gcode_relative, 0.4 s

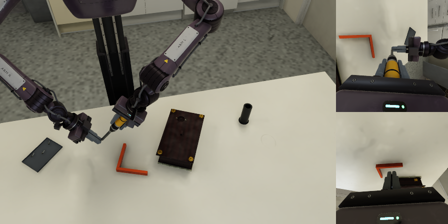R 436 -116 107, 18 56 -81, -95 31 1, 2. L 466 -20 230, -18 -55 -82, -40 -72 57, 30. Base. Camera 1161 30 1100, -63 13 -77, 21 98 -1

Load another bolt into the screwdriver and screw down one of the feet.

T1 G91 G1 X0.0 Y0.0 Z0.0 A0.0 B0.0 C0.0 S0.2
T2 G91 G1 X-0.1 Y0.0 Z-0.9 A8.6 B14.6 C25.3 S0.0
